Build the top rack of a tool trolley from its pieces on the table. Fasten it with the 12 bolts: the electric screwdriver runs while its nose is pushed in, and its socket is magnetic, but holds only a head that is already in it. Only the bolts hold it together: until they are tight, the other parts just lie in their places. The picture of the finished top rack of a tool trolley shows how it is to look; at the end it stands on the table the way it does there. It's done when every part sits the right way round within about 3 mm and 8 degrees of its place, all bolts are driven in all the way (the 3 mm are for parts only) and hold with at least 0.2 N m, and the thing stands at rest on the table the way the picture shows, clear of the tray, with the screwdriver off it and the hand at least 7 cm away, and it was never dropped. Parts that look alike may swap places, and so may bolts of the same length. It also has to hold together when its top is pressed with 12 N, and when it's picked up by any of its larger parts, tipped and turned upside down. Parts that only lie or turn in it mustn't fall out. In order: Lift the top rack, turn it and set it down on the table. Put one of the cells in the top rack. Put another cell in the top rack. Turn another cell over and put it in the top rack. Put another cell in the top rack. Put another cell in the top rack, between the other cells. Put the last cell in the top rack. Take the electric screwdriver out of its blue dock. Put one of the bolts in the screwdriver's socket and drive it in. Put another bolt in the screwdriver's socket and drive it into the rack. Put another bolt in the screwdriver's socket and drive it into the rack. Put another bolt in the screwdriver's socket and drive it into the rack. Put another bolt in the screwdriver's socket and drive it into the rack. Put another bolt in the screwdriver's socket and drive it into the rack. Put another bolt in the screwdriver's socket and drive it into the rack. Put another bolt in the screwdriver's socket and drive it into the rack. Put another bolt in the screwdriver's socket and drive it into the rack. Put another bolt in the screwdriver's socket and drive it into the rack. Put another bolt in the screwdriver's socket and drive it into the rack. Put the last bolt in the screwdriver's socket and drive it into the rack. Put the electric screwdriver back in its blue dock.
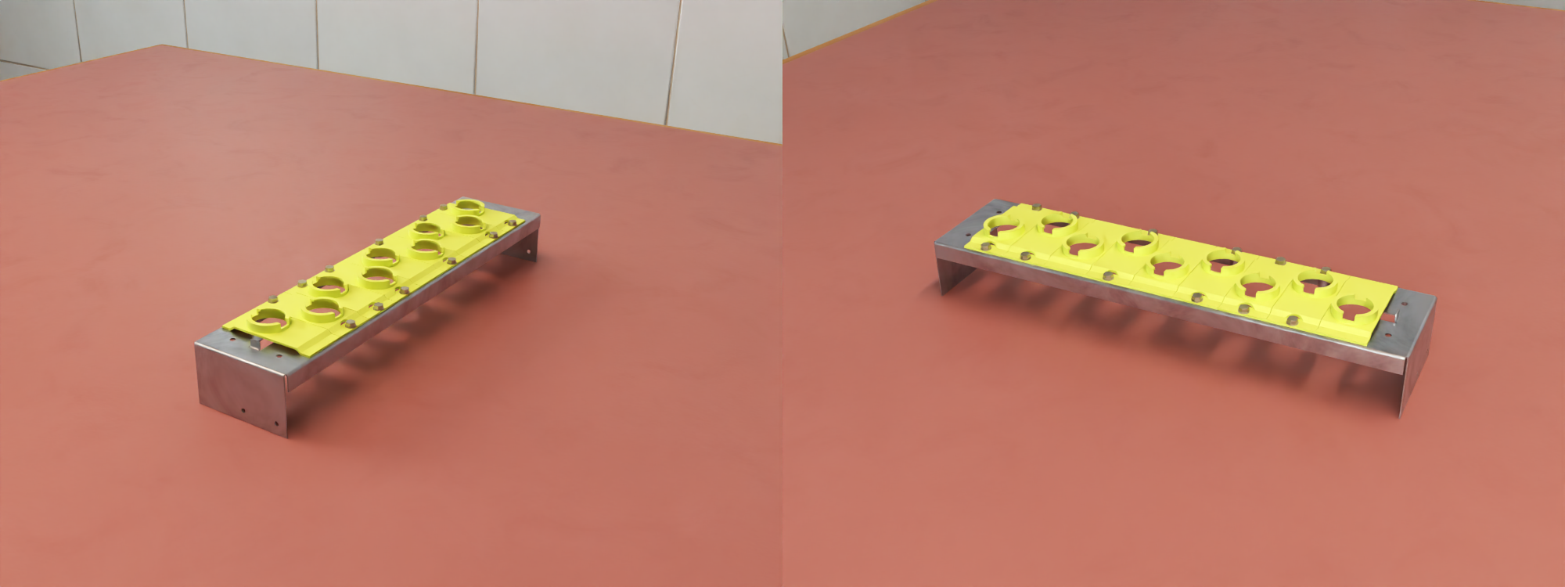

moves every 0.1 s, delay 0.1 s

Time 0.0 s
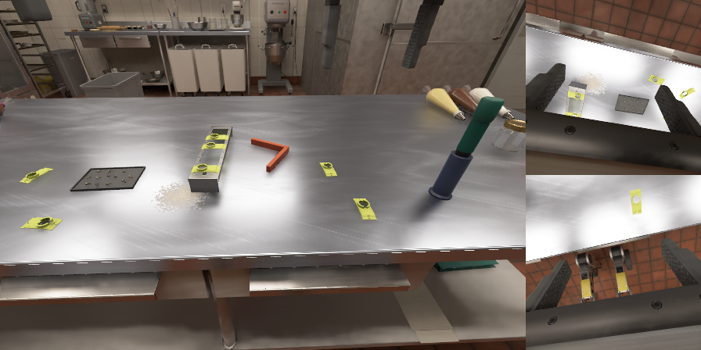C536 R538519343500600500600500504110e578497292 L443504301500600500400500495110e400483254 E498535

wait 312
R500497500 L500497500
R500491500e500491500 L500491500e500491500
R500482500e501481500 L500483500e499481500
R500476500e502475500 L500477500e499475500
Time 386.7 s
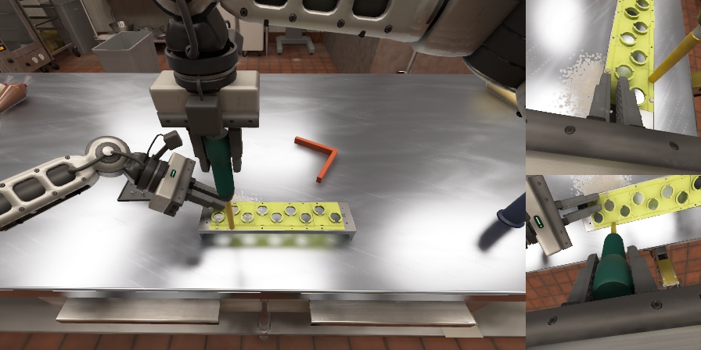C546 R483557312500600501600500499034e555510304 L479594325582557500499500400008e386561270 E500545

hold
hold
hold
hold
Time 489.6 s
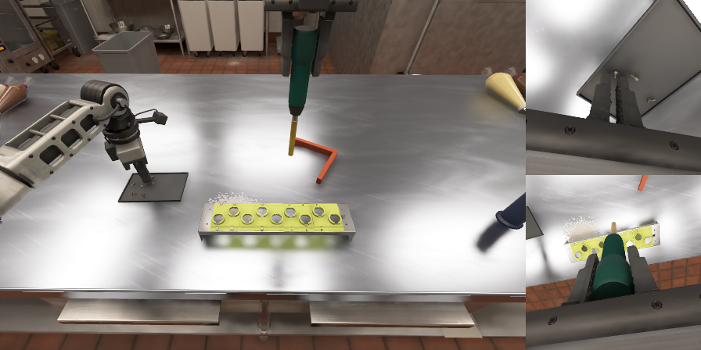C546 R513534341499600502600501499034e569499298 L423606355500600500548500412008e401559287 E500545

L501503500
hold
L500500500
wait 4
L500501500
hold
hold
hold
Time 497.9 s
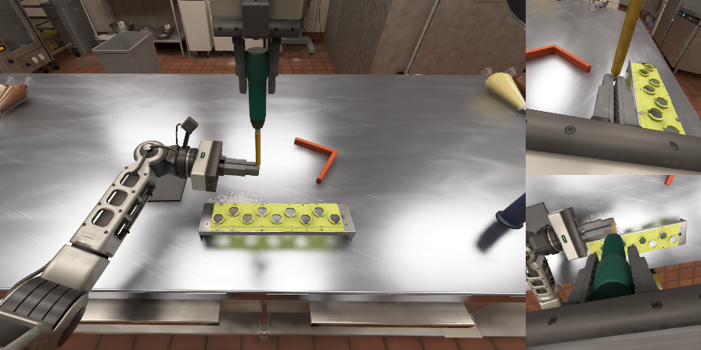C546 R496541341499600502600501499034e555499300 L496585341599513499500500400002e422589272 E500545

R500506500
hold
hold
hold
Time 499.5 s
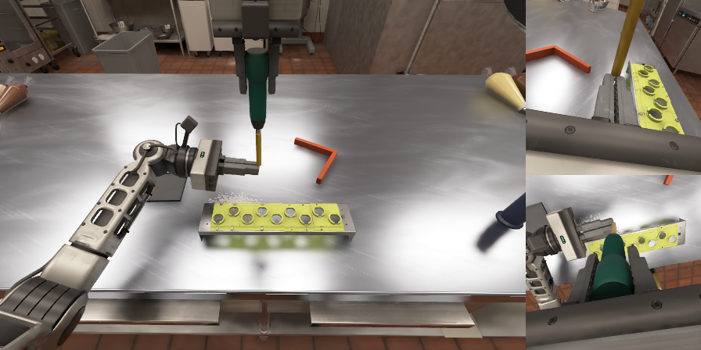C546 R496541341500600502600500499034e555499300 L496584341599513499499500400002e422588272 E500545

Re501518507
hold
hold
hold
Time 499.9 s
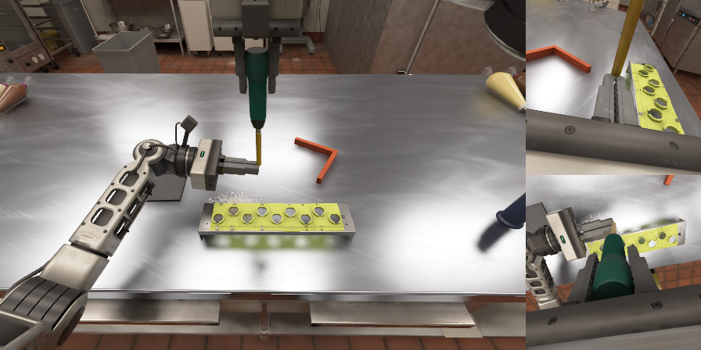C546 R496541341500600502600500499034e555503301 L496584341599513499499500400002e422588272 E500545

hold
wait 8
L501500500500500500514
L501500500500500500508
hold
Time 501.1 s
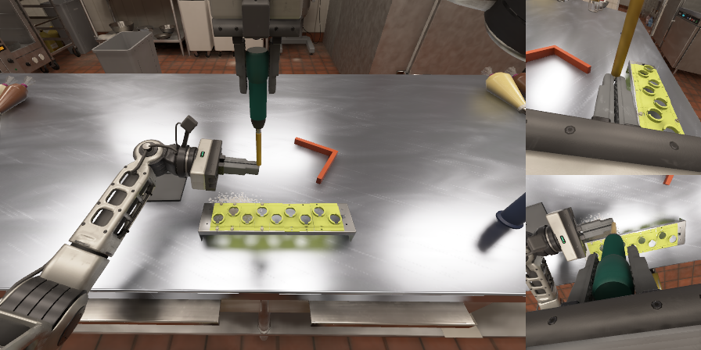C546 R496541341500600502600500499034e555504302 L497584341599513499499500400016e422588273 E500545

hold
L499500499500500500497
hold
hold
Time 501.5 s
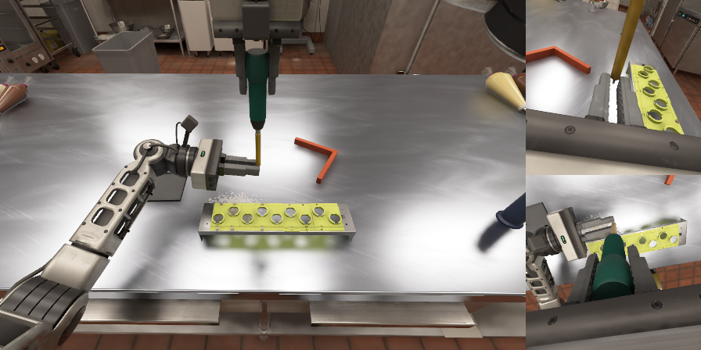C546 R496541341499600502600501499034e555504302 L497584341599513499499500400010e422588272 E500545

R500498500 L499501500500500500495
R500496500 L498501500500500500514
R500493500 L494501498
R501491500 L492502496500500502500e497501496
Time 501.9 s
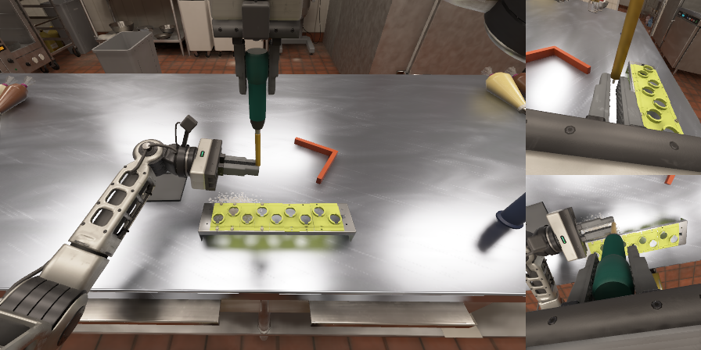C546 R496541341499600502600501499034e555503301 L496584340599513499499500400022e421588272 E500545

R501494498 L496502490500500505497
R504498496 L502504483500500508500
R510503491 L511505474500501512497
R515508486 L521505468500501516500
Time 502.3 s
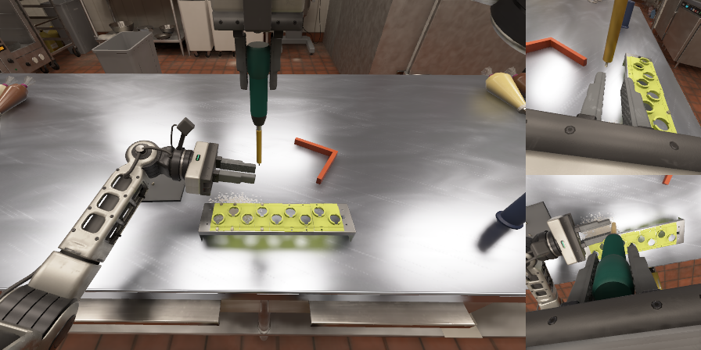C546 R498539340499600502600501499034e559503301 L495585335598522499499500400017e418589268 E500545

R523513482 L526506465500500518497
R527516478 L528506465500500517500
R525517479 L526507469500500515497e505500503
R521516482 L523508474500500513500
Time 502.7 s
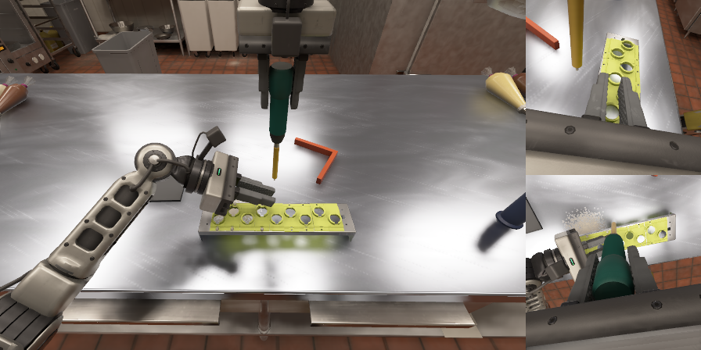C546 R508546331499600503600501499034e574507300 L507588319589547499499500400011e416589268 E500545

R514514488 L519510482500500509500
R507511493 L514510489500500506500
R503508497 L508509495
R501504499 L504508499
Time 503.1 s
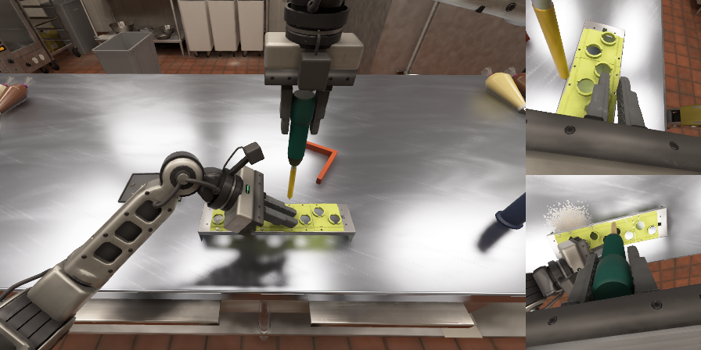C546 R513551327499600503600501499034e579509299 L514592313582557500499500400011e419590269 E500545

R500501500 L502506500500501500503
L500504500
L500502500500500500497
hold
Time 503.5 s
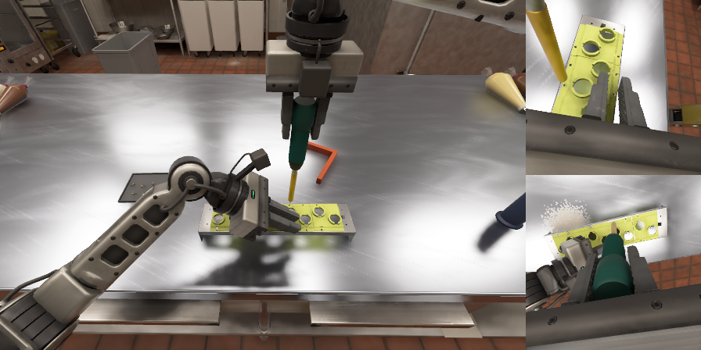C546 R513553327499600502600501499034e580510299 L515594312582558499498500400014e420590269 E500545

hold
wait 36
R500500500
R499502500
R499504500
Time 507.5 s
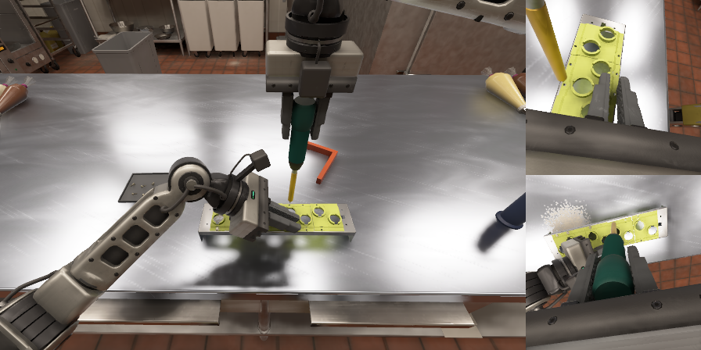C546 R513553327499600502600501499034e579510299 L515595312582558499499500400010e420590268 E500545

R499503500
R500502500
R500503500
R500503500
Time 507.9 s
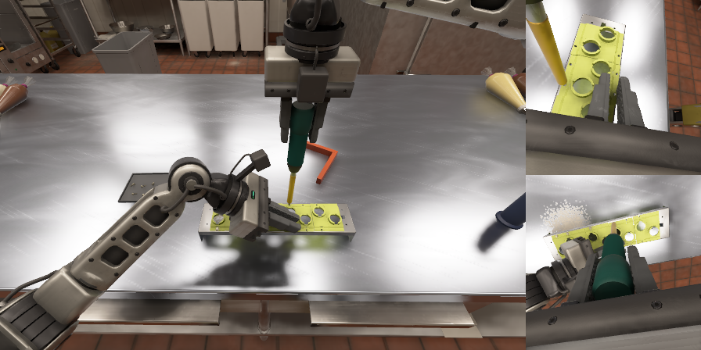C546 R513555327499600502600501499034e579511299 L515595312582558499499500400010e420590268 E500545

hold
R500501500
hold
R500501501
hold
R500501501
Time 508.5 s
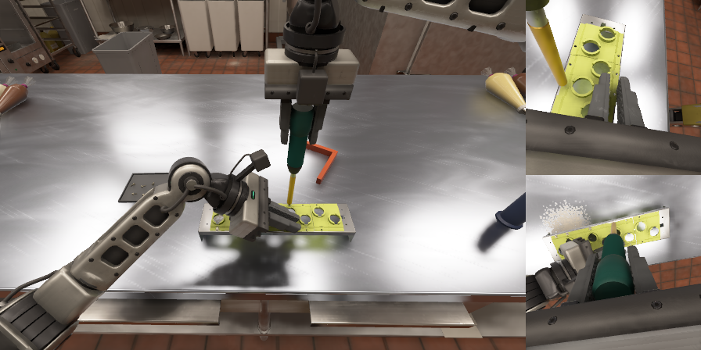C546 R513555327499600502600501499034e579511299 L515595312582558499499500400010e420590268 E500545

hold
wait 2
Re499516504
hold
hold
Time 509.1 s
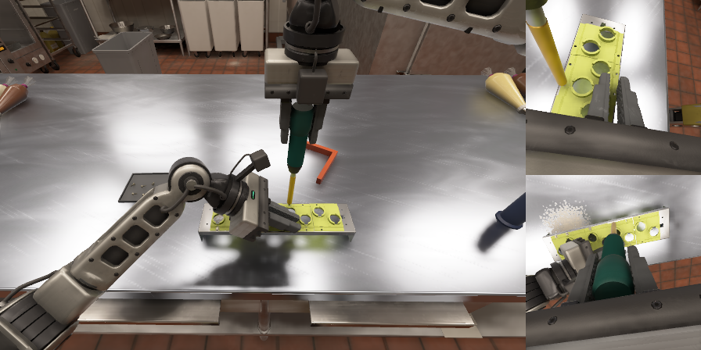C546 R513555327499600502600501499034e579514300 L515595312582558499499500400010e420590268 E500545

hold
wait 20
R500500499
R500500498
R500500497
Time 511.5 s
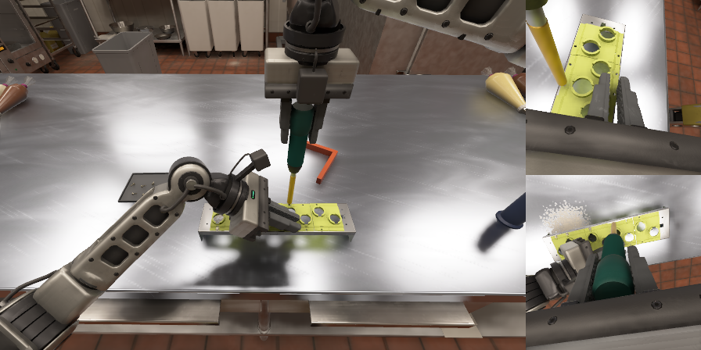C546 R513555327499600502600501499034e579515300 L515594312582558499499500400010e420590269 E500545

hold
hold
R500500500
hold
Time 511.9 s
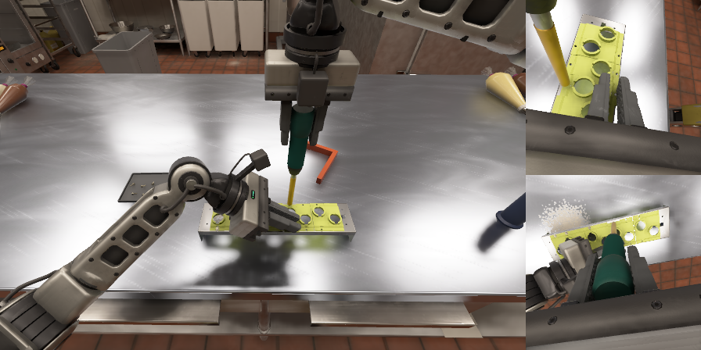C546 R513555326499600502600501499034e579515300 L515594312582558499499500400010e420590268 E500545

hold
hold
hold
hold
Re499509502
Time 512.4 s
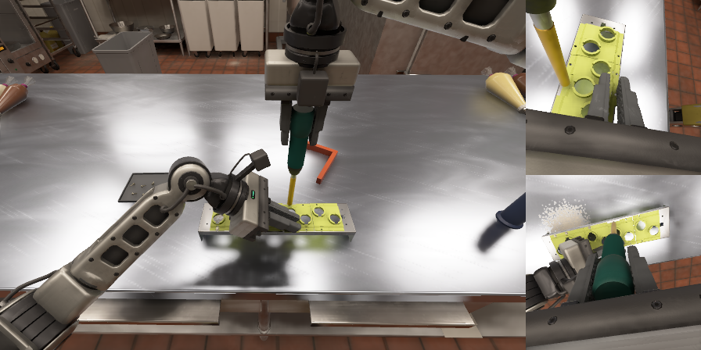C546 R513556326499600502600501499034e579515300 L515594312582558499499500400010e420590268 E500545

hold
hold
hold
hold
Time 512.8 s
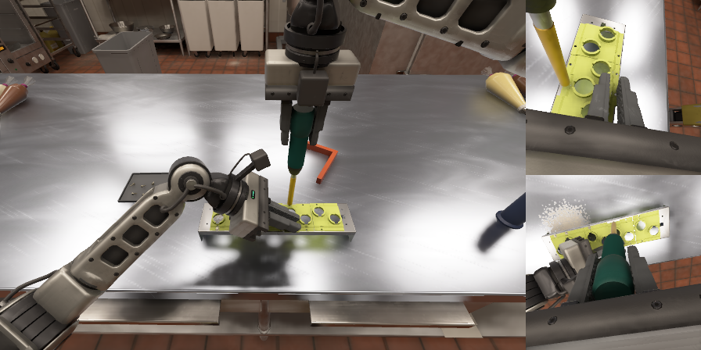C546 R513555326499600502600501499034e579517301 L515594312582558499499500400010e420590268 E500545

hold
hold
hold
hold
hold
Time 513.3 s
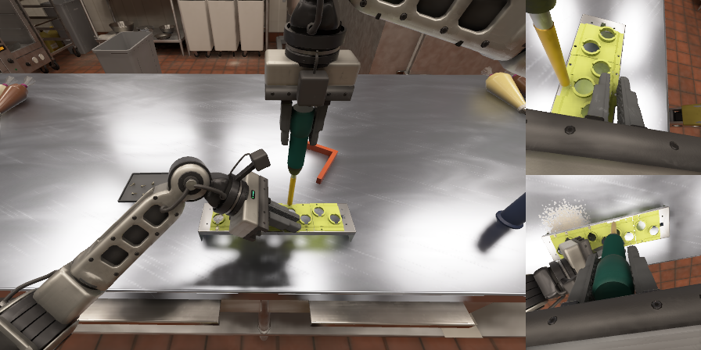C546 R513555326499600502600501499034e579517301 L515594312582558499499500400010e420590269 E500545

hold
hold
hold
hold
hold
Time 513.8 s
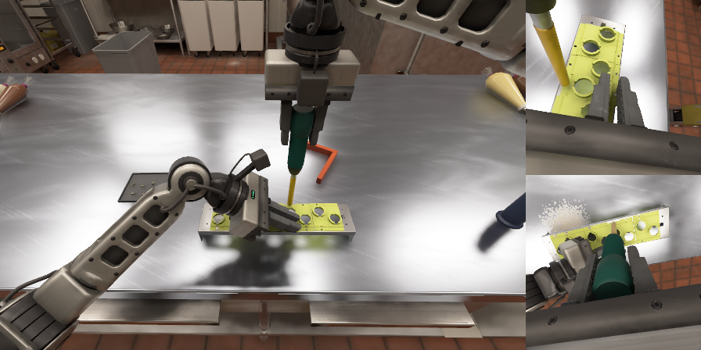C546 R513555326499600502600501499034e579517301 L515594312582558499499500400010e420590269 E500545

hold
hold
hold
hold
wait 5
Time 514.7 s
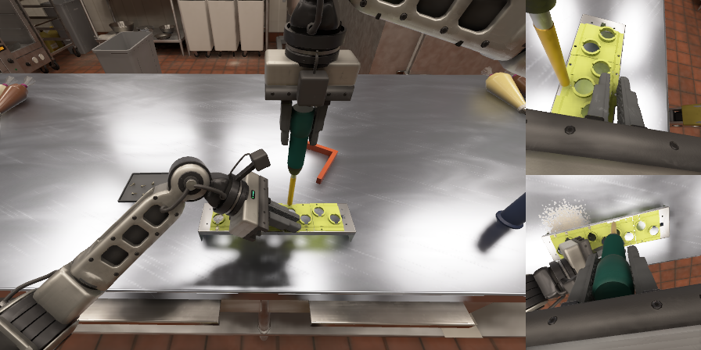C546 R513555326499600502600501499034e579517301 L515594312582558499499500400010e420590269 E500545

hold
hold
hold
hold
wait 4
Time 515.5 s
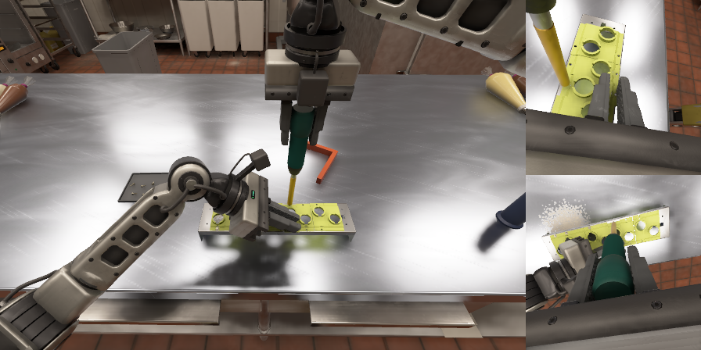C546 R513555326499600502600501499034e579517301 L515594312582558499499500400010e420590269 E500545

hold
hold
hold
hold
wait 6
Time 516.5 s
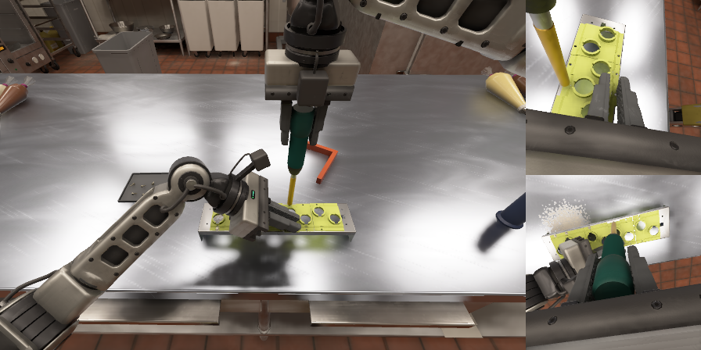C546 R513555326499600502600501499034e579517301 L515594312582558499499500400010e420590269 E500545

hold
hold
hold
hold
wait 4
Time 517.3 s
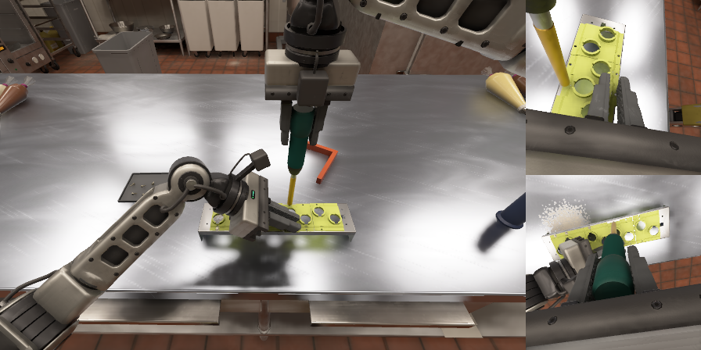C546 R513555326499600502600501499034e579517301 L515594312582558499499500400010e420590269 E500545

hold
hold
hold
hold
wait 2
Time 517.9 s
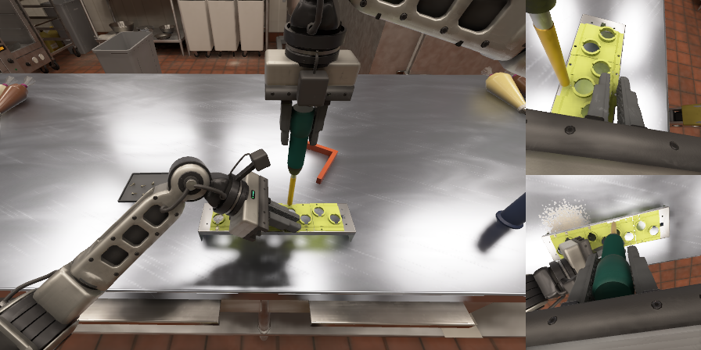C546 R513555326499600502600501499034e579517301 L515594312582558499499500400010e420590269 E500545

hold
hold
hold
hold
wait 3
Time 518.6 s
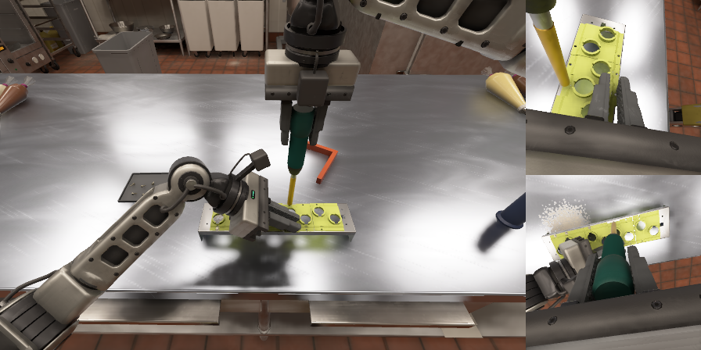C546 R513555326499600502600501499034e579517301 L515594312582558499499500400010e420590269 E500545

hold
hold
hold
hold
hold
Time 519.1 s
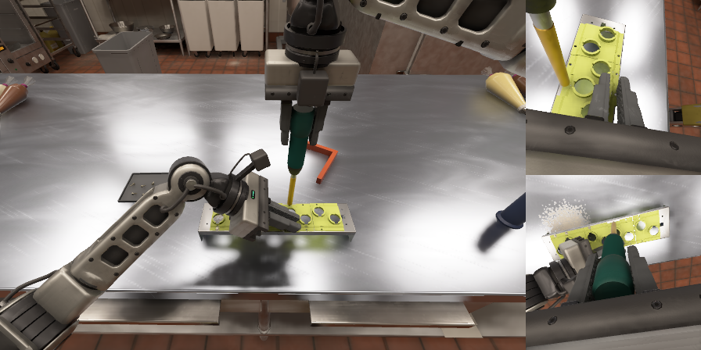C546 R513555326499600502600501499034e579517301 L515594312582558499499500400010e420590269 E500545

hold
hold
hold
hold
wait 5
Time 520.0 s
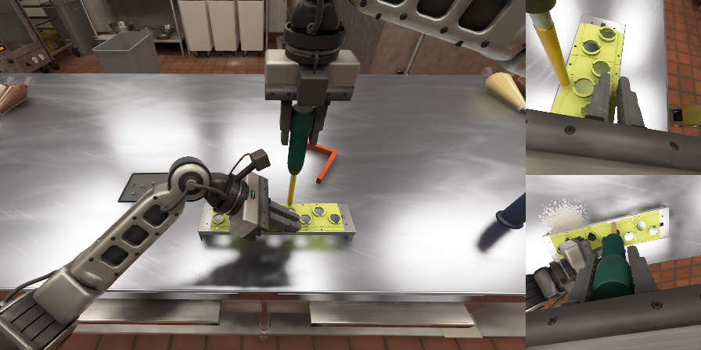C546 R513555326499600502600501499034e579517301 L515594312582558499499500400010e420590269 E500545

hold
R500499500
hold
R500499501
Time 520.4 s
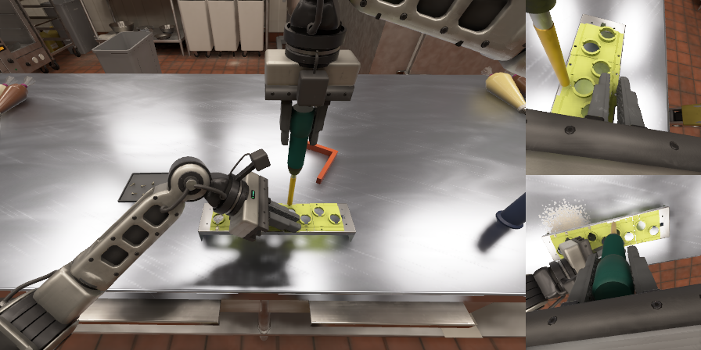C546 R513555326499600502600501499034e579517301 L515594312582558499499500400010e420590269 E500545

R500499502
hold
R500499501
hold
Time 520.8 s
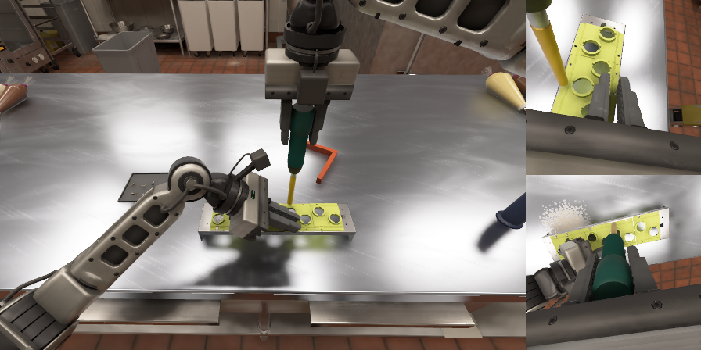C546 R513555327499600502600501499034e579517301 L515594312582558499499500400010e420590268 E500545

hold
hold
Re499504501
hold
hold
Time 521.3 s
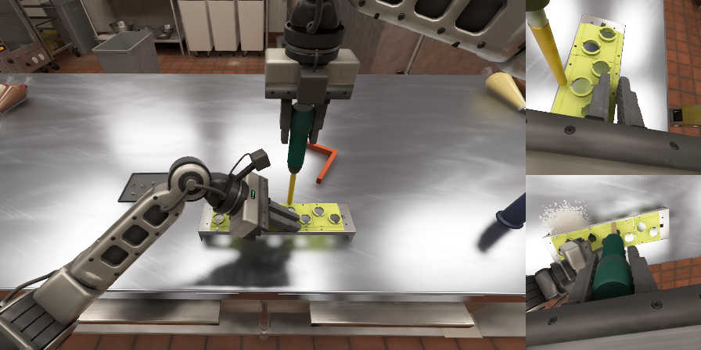C546 R513555327499600502600501499034e579518301 L515594312582558499499500400010e420590268 E500545

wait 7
L500501500
L500503500
L500503500
L500503500
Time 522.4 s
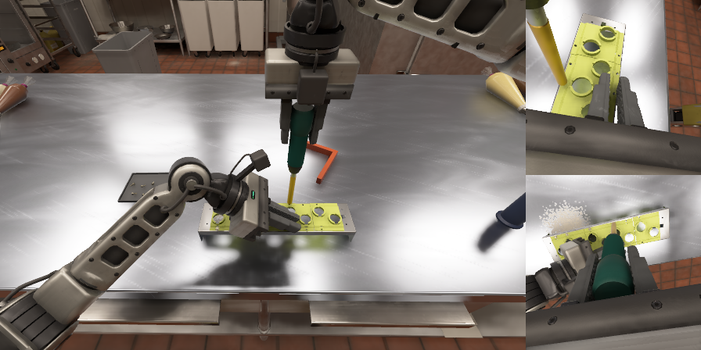C546 R513555327499600502600501499034e579518301 L515595312582557499499500400010e420590268 E500545

hold
hold
L499502499
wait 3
R500501500
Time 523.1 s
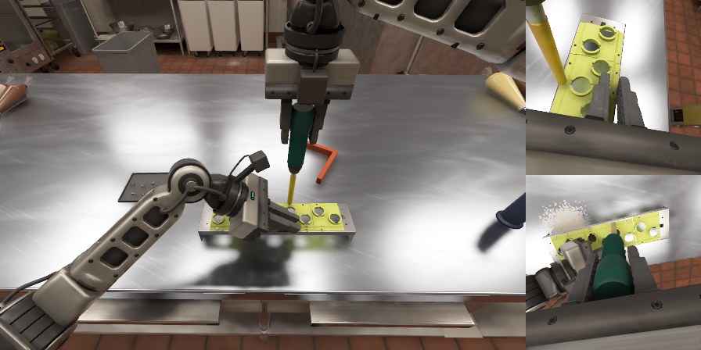C546 R513555327499600502600501499034e579518301 L515595312582557499499500400010e420590268 E500545

R500504500
R500505500
R499505500
R499506500
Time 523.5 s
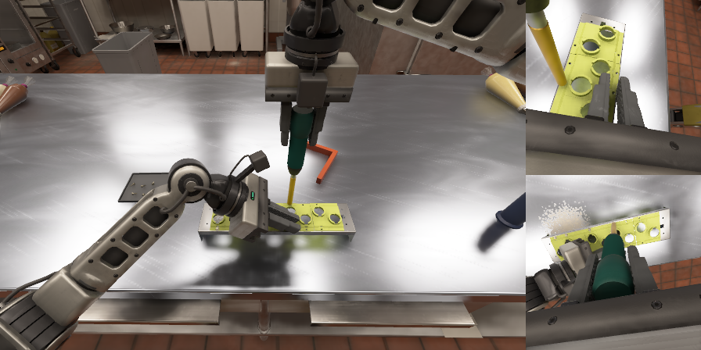C546 R513557327499600502600501499034e579519301 L515595312582557499499500400010e420590268 E500545

hold
hold
R500504500
hold
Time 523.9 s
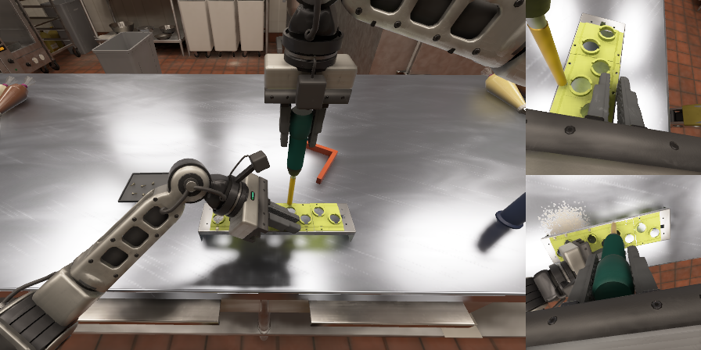C546 R513557327500600503600500499034e579519301 L515595312582557499499500400010e420590268 E500545

R500505500
hold
hold
hold
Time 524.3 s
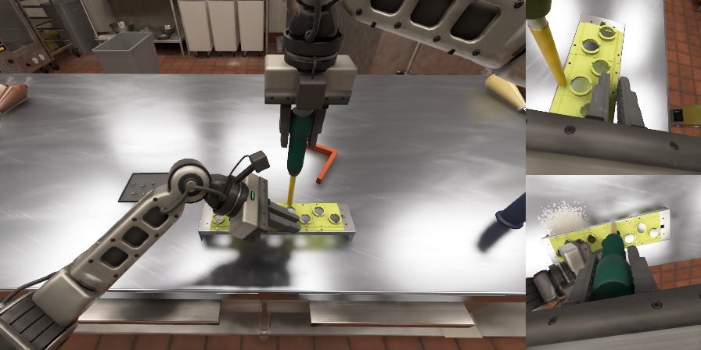C546 R513557327500600503600500499034e579519301 L515595312582557499499500400010e420590268 E500545

hold
hold
R500505500
hold
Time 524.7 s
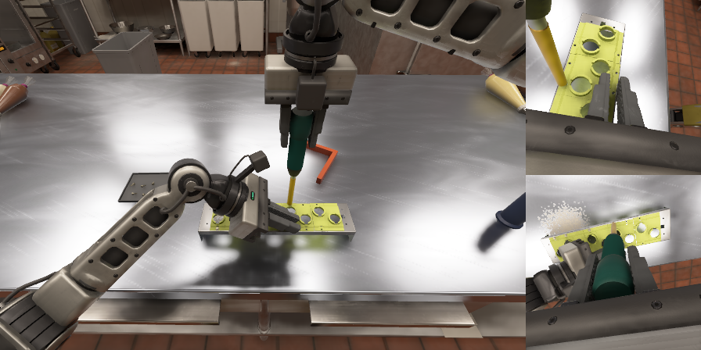C546 R513557327500600503600500499034e579519301 L515595312582557499499500400010e420590268 E500545

hold
hold
hold
R500505500
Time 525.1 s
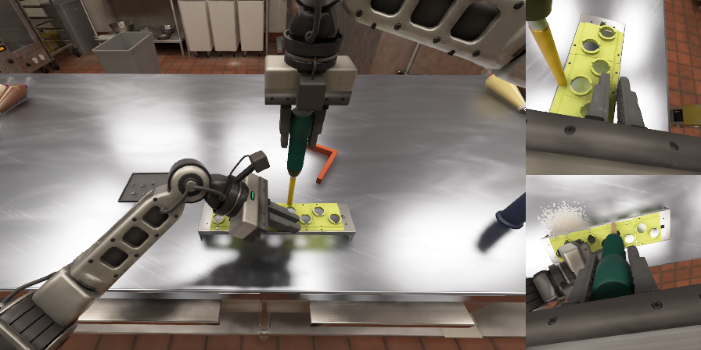C546 R513557327500600503600500499034e579519301 L515595312582557499499500400010e420590268 E500545

hold
hold
hold
hold
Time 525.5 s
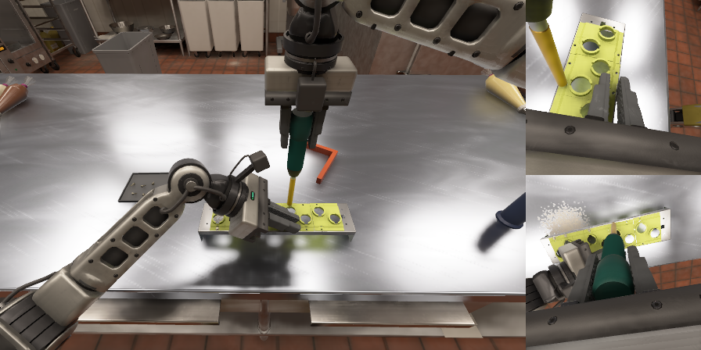C546 R513558327500600503600500499034e579519301 L515595312582557499499500400010e420590268 E500545

R500505501
hold
hold
hold
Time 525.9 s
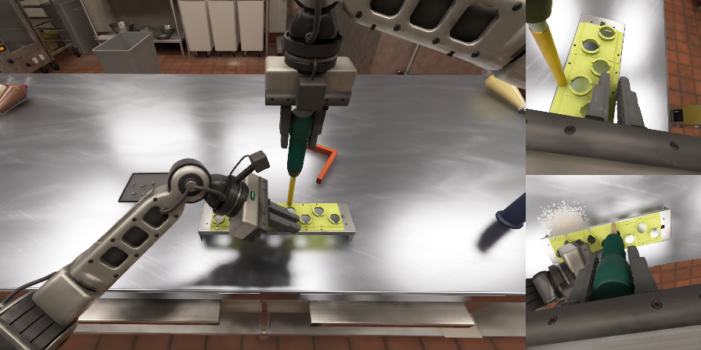C546 R513558327499600502600501499034e579520301 L515595312582557499499500400010e420590268 E500545

hold
R500505500
hold
hold
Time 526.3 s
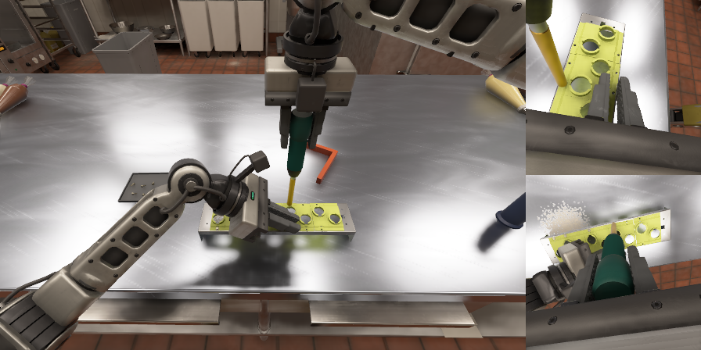C546 R513558327500600502600500500034e579520301 L515595312582557499499500400010e420590268 E500545

hold
hold
hold
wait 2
Re497518503 Le495496503
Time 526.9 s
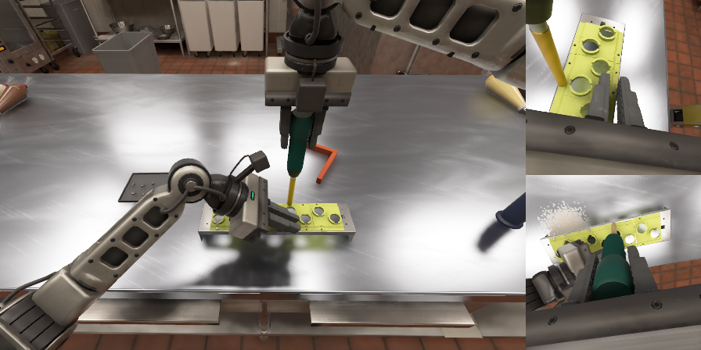C546 R513558327499600502600501499034e579520301 L515595312582557499499500400010e420590268 E500545

hold
hold
hold
hold
hold
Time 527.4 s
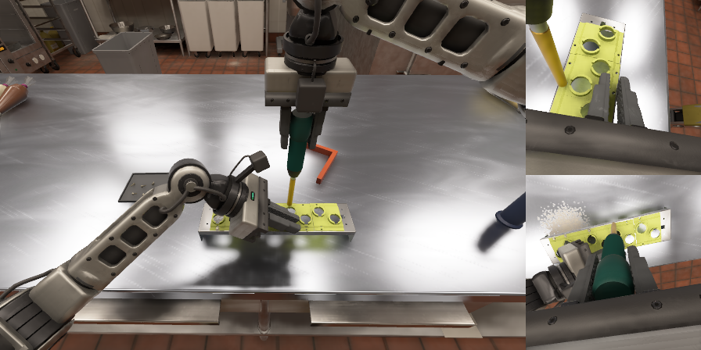C546 R513558327499600502600501499034e578524302 L515595312582557499499500400010e418589269 E500545

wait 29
L500503500
R500504500e502497499 L500504500
R500502500 L500505500
R500499500e501492499 L500506500
R500495500e501488498
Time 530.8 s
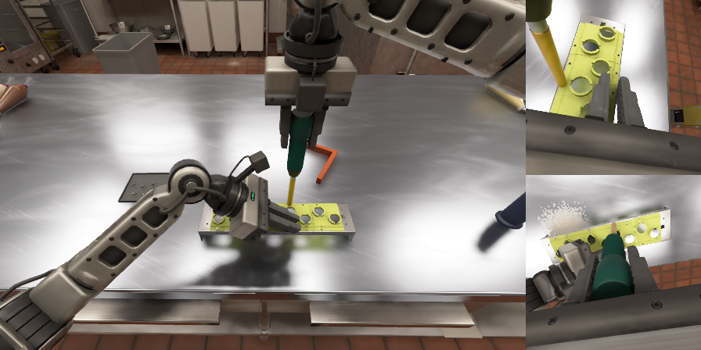C546 R513558327500600503600500499034e578522302 L515595313582557500499501400010e418590269 E500545

R500491500 L499507500
R500483503e498483498 L499506500
R500478507e497475497 L498504499499500502503
R500475513e493471496 L496498500499500502503
